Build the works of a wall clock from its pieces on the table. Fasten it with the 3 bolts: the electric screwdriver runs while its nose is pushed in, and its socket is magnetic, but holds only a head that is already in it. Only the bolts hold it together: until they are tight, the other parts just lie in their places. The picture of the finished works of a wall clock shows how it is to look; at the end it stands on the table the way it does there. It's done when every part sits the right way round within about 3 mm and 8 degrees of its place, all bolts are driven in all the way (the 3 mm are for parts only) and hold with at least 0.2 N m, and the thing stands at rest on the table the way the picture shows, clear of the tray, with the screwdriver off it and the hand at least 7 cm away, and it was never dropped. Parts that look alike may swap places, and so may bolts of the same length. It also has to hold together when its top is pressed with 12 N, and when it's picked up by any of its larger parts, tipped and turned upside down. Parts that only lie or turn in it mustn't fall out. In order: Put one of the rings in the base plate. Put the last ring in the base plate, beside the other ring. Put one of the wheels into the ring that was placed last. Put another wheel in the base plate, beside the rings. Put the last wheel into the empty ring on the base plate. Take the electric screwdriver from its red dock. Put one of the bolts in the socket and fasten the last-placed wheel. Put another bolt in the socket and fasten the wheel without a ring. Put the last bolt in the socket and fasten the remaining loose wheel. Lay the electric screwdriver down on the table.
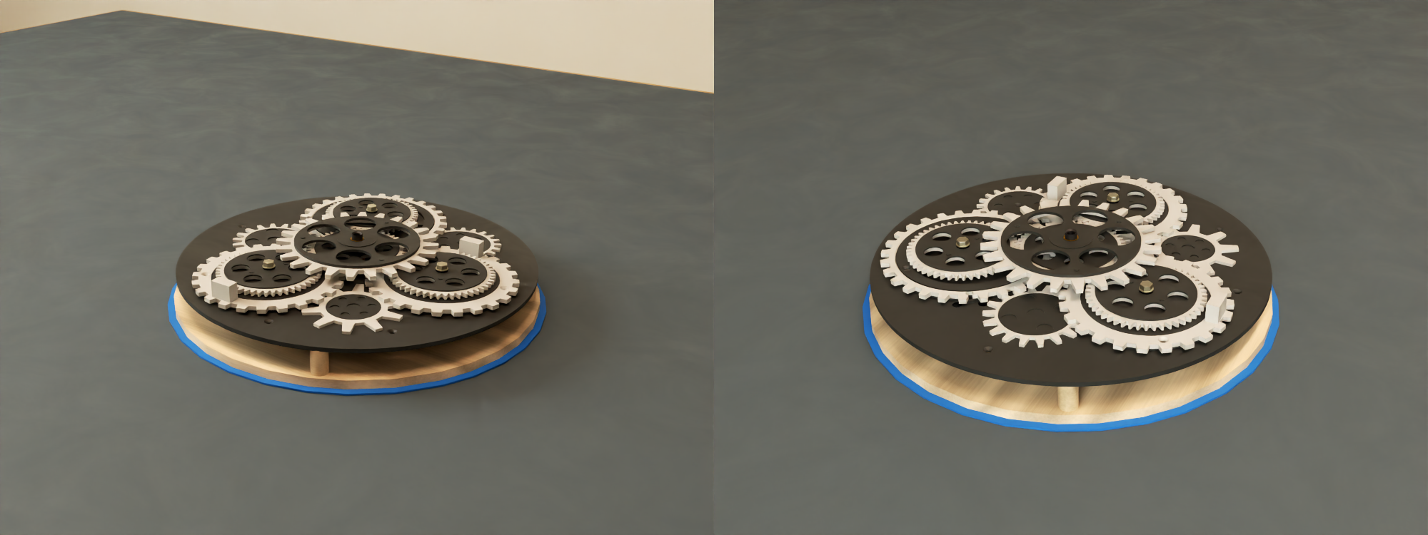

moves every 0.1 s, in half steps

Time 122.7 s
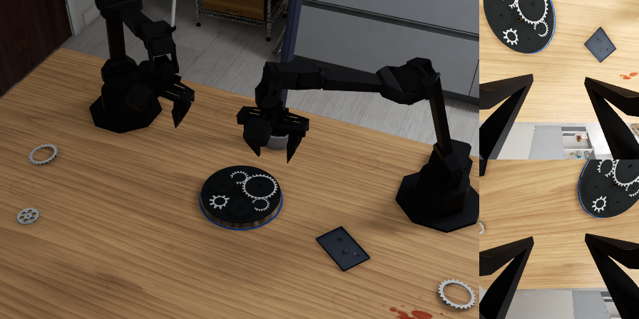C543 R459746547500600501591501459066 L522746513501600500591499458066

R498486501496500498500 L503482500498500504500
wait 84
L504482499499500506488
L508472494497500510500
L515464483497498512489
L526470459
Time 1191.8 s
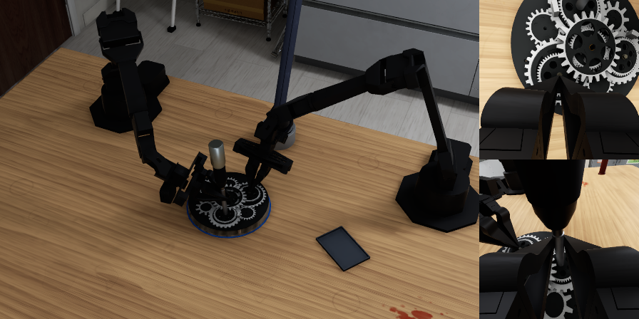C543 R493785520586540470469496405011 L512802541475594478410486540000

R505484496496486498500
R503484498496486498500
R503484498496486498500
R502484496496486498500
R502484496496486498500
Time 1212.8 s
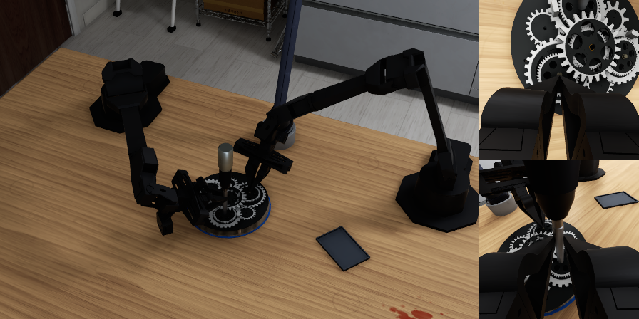C543 R493784522584542535540496409011 L511802541475594478410486540000

R507486499493486498500
R507486499493486498500
R506486501493486498500
R504486499493486498500
R504486499495488497500
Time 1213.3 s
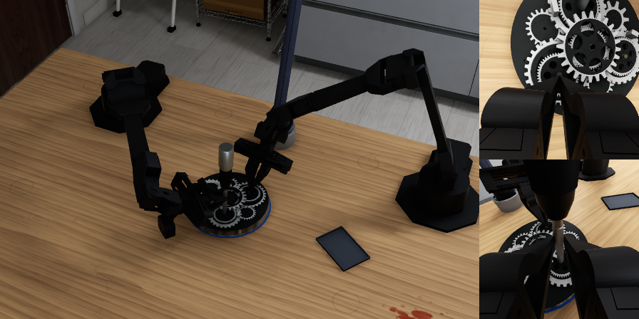C543 R494784522580542542548496412011 L511802541475594478410486540000

R506486498495488497500
hold
hold
R507486499
hold
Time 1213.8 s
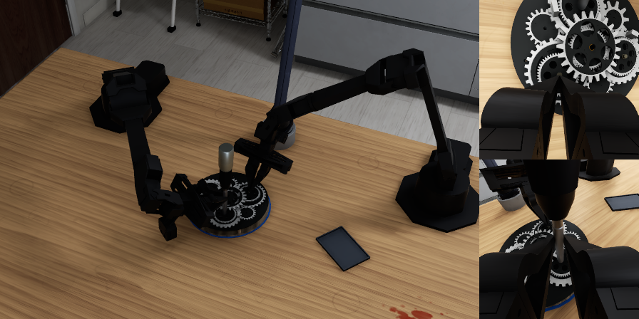C543 R494784522579542545551496414011 L511802541475594478410486540000

hold
hold
hold
hold
hold
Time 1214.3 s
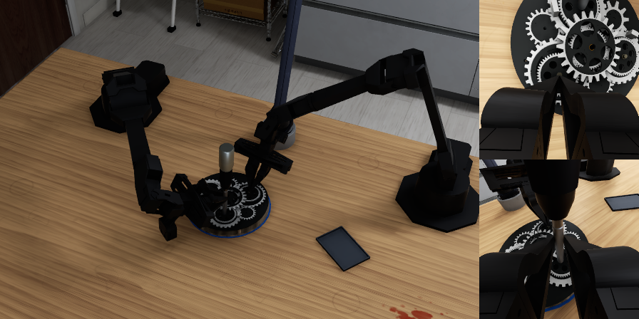C543 R494784522579542545551496414011 L511802541475594478410486540000

R506486498495498497519
R505484496
R502482496
R502478496496500498500
R499474496496502498500
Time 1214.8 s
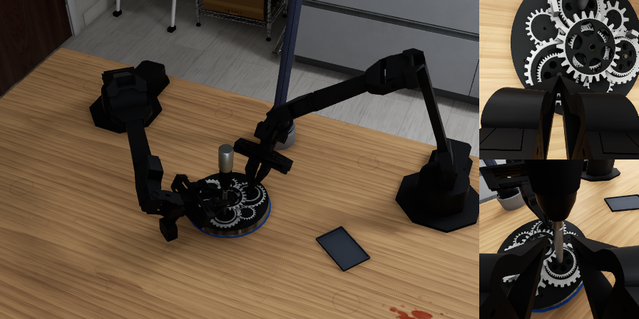C543 R494784522579542545551495414030 L511802541475594478410486540000

R502458496493506498500
R502444493491512495500
R504438492490526490500
R501432489488540489500
R497438490490554487500
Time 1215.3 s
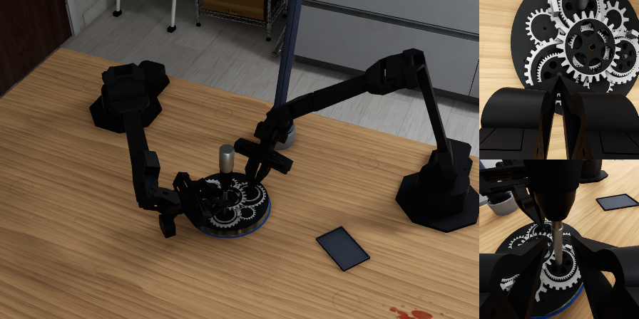C543 R494784521585540534539495408030 L511802541475594478410486540000

R495448491493564488500
R497454493495570491500
R497456493496572495500
R494456492499572498500
R493456495500570500500
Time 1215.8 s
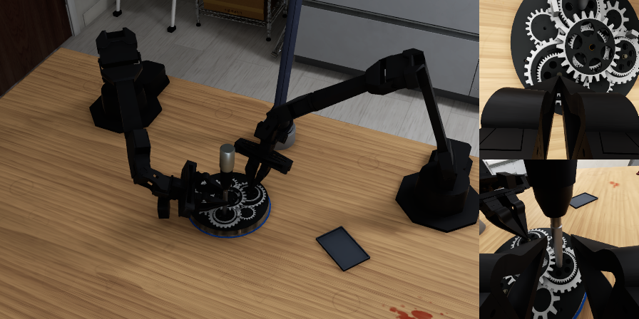C543 R494784520592538498498497400030 L511802541475594478410486540000

R493458495500570500500
R493460495500570500500
R495460497501568502500
R493462498501564502500
R493462501501554502500
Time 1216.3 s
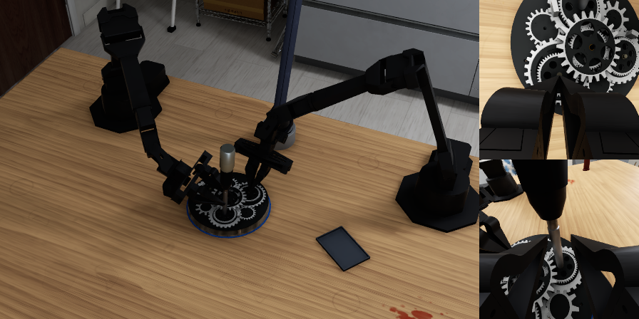C543 R492785519579543456450502413030 L511802541475594478410486540000

R493464503500540500500
hold
R498460501495512497500
hold
hold
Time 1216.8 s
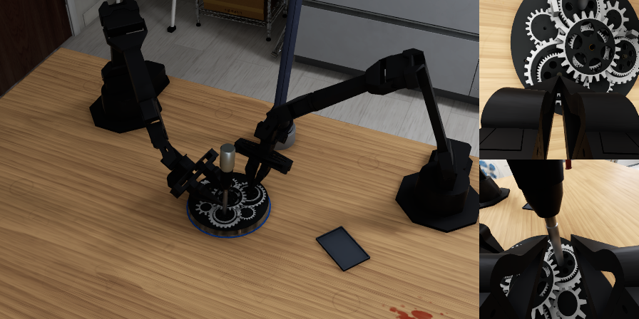C543 R491786519572545447439504421030 L511802541475594478410486540000

hold
hold
hold
hold
hold
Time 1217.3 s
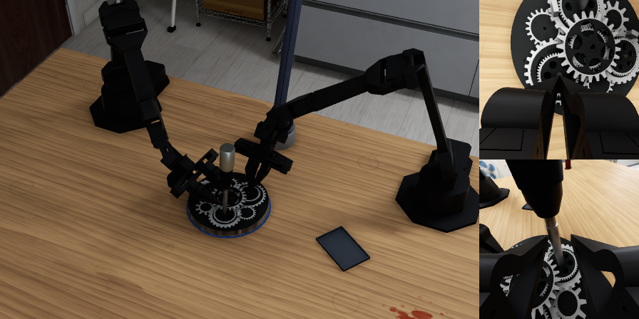C543 R491786519572545447439504421030 L511802541475594478410486540000

hold
hold
hold
hold
hold
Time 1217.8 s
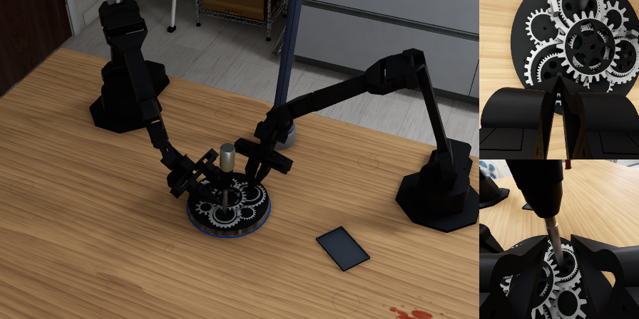C543 R491786519572545447439504421030 L511802541475594478410486540000

hold
hold
hold
hold
hold
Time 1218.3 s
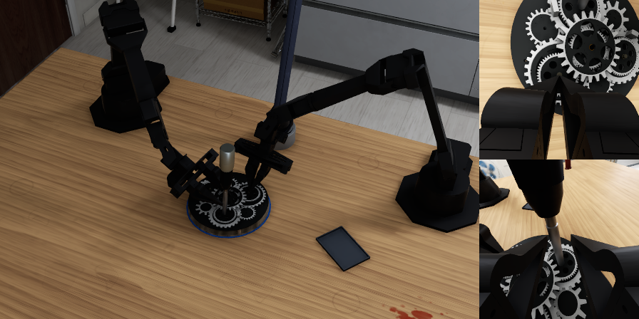C543 R491786519572545447439504421030 L511802541475594478410486540000

hold
hold
hold
hold
hold
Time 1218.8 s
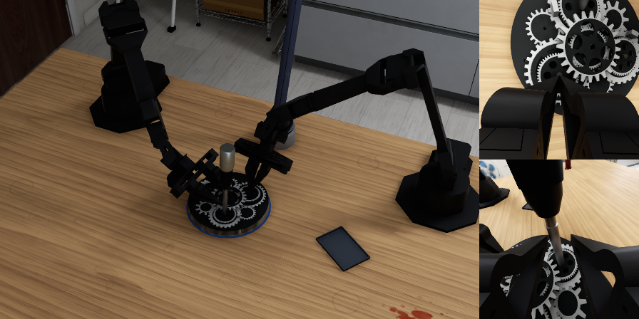C543 R491786519572545447439504421030 L511802541475594478410486540000

hold
hold
hold
hold
hold
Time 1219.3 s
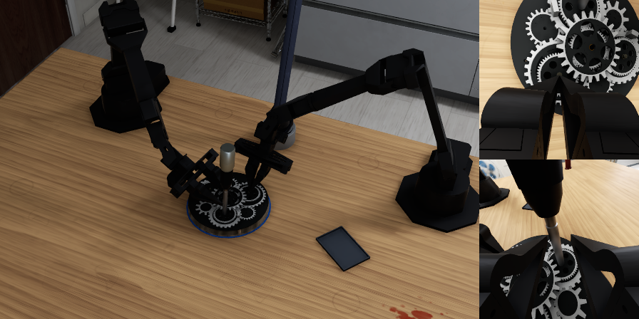C543 R491786519572545447439504421030 L511802541475594478410486540000

hold
hold
hold
hold
hold
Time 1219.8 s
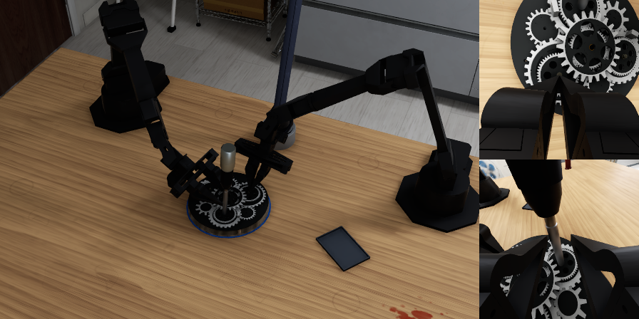C543 R491786519572545447439504421030 L511802541475594478410486540000

hold
hold
hold
hold
hold
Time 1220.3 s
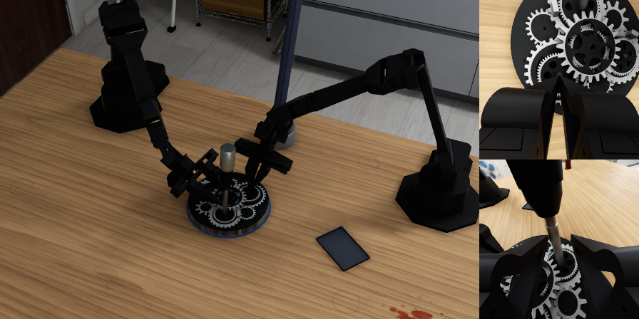C543 R491786519572545447439504421030 L511802541475594478410486540000

hold
hold
hold
hold
hold
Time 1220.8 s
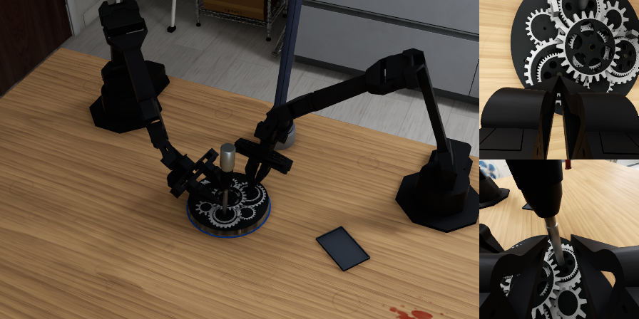C543 R491786519572545447439504421030 L511802541475594478410486540000

R505452496492500496494
R509448493
R512454496492500496473
R514476502
R512492506
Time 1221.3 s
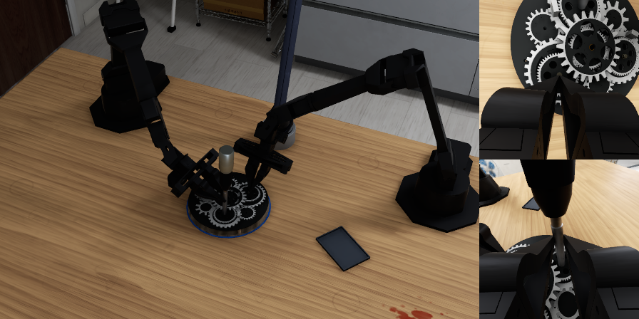C543 R492786520571545446439501420011 L511802541475594478410486540000

R511494507
R509496505
hold
hold
hold
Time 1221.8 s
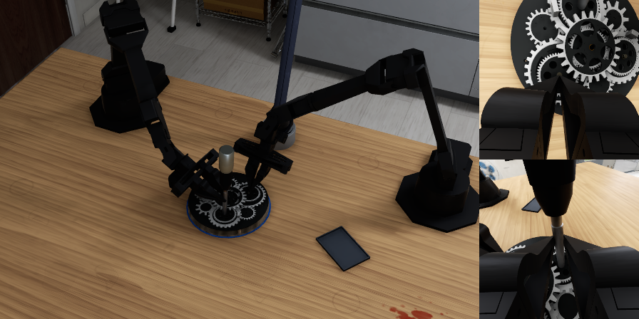C543 R492786520571543445438501421011 L511802541475594478410486540000

hold
hold
hold
hold
hold
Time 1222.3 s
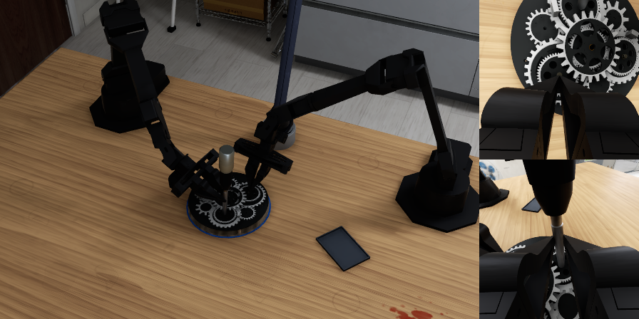C543 R492786520571543445438501421011 L511802541475594478410486540000

hold
hold
hold
R509492505
R508488501498498497500
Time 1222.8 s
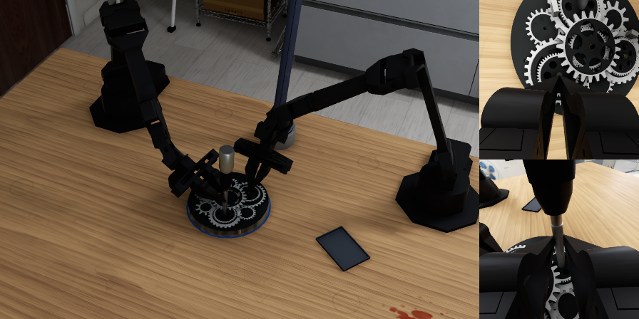C543 R492786520571543445438501421011 L511802541475594478410486540000

R507484497
R509482495496494498500
R509482495496492498500
R509482495496490495500
R509482495496488495500
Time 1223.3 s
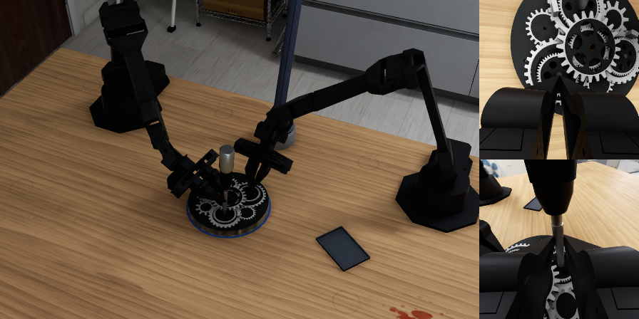C543 R492786520573543447441500419011 L511802541475594478410486540000

R511482494496486495500
R511482494496486495500
R509482495496486495500
R508482494496486495500
R508482494498486497500
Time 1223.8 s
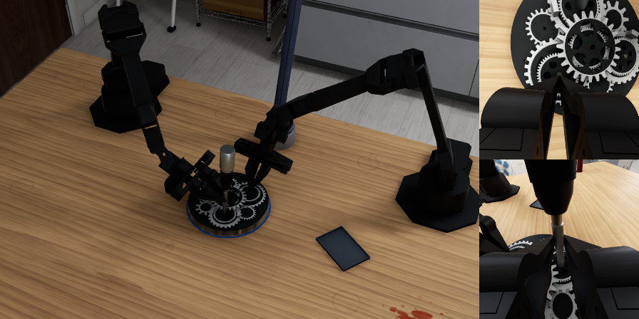C543 R492786520577542453448499415011 L511802541475594478410486540000

R509482493498488497500
R508482494498488497500
R508482494496488495500
R508482494496486495500
R509482495496486495500
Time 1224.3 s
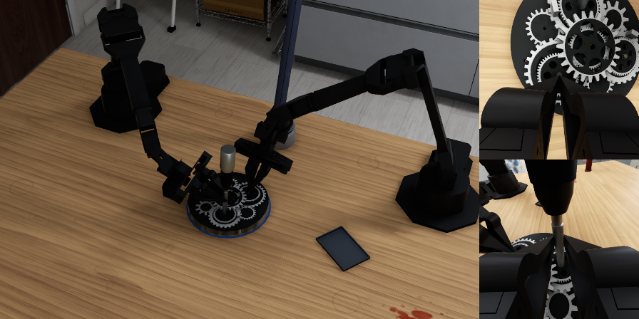C543 R492785520581542459456499410011 L511802541475594478410486540000

R509482495498486497500
R509482495498488497500
R508482494498488497500
R508482494496488495500
R508482494496486495500
